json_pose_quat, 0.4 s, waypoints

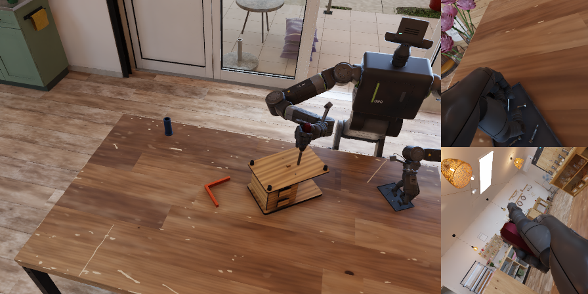R 543 -333 1173, 94 19 27, 17 -98 11, 0, tips 65 97 78, 21 35 82, 6 29 70, -11 28 66, -27 40 73. L 388 107 777, 10 -25 -96, -93 -38 0, 10, tips 18 -29 106, 17 -65 108, 6 -43 74, -10 -40 66, -21 -39 60. Base. Camera 1574 -375 2065, -70 -20 -69, -27 96 -1
{"right": {"position": [0.543, -0.333, 1.173], "rotation": [0.033, -0.597, -0.096, -0.796], "gripper": 0.000, "thumb": [0.065, 0.097, 0.078], "index": [0.021, 0.035, 0.082], "middle": [0.006, 0.029, 0.070], "ring": [-0.011, 0.028, 0.066], "little": [-0.027, 0.040, 0.073]}, "left": {"position": [0.388, 0.107, 0.777], "rotation": [0.076, 0.822, -0.553, 0.115], "gripper": 0.010, "thumb": [0.018, -0.029, 0.106], "index": [0.017, -0.065, 0.108], "middle": [0.006, -0.043, 0.074], "ring": [-0.010, -0.040, 0.066], "little": [-0.021, -0.039, 0.060]}, "base": [0.000, 0.000, 0.000]}

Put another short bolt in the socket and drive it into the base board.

{"right": {"position": [0.543, -0.333, 1.174], "rotation": [0.032, -0.599, -0.097, -0.794], "thumb": [0.064, 0.095, 0.080], "index": [0.021, 0.034, 0.077], "middle": [0.006, 0.031, 0.064], "ring": [-0.011, 0.030, 0.062], "little": [-0.027, 0.040, 0.071]}, "left": {"position": [0.389, 0.100, 0.763], "rotation": [0.076, 0.825, -0.548, 0.115], "gripper": 0.000, "thumb": [0.019, -0.043, 0.101], "index": [0.021, -0.048, 0.100], "middle": [0.007, -0.043, 0.070], "ring": [-0.010, -0.041, 0.061], "little": [-0.020, -0.039, 0.055]}}
